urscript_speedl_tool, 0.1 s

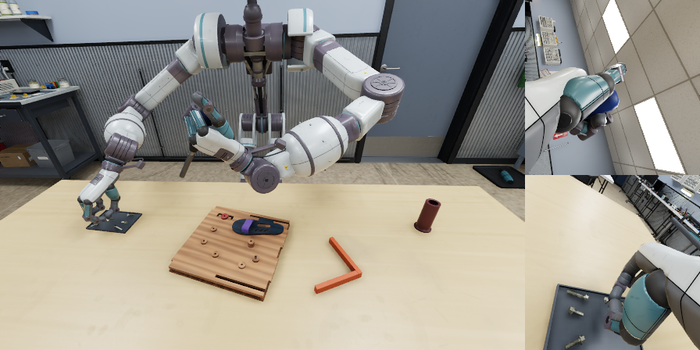R -553 525 600, -8 99 -12, -52 -14 -84, 0, tips 24 48 133, 28 66 136, 9 55 81. L -165 123 542, -48 -72 50, 51 24 83, 0, tips 86 -117 98, 31 -45 91, 8 -44 77. Base. Camera 550, -2 52 85, 100 3 0

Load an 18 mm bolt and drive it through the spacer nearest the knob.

speedl(in_tool([0.009, 0.010, -0.102, 0.00, 0.00, 0.00]), a=5) # right
rq_move(255) # right
set_thumb([0.000, 0.000, 0.000]) # right
set_index([0.000, 0.000, 0.000]) # right
set_middle([0.000, 0.000, -0.009]) # right
speedl(in_tool([0.000, 0.000, 0.000, 0.00, 0.00, 0.00]), a=5) # left
rq_move(255) # left
set_thumb([0.000, 0.000, 0.000]) # left
set_index([0.000, 0.000, 0.000]) # left
set_middle([0.000, 0.000, 0.000]) # left
set_base([0.000, 0.000, 0.00])
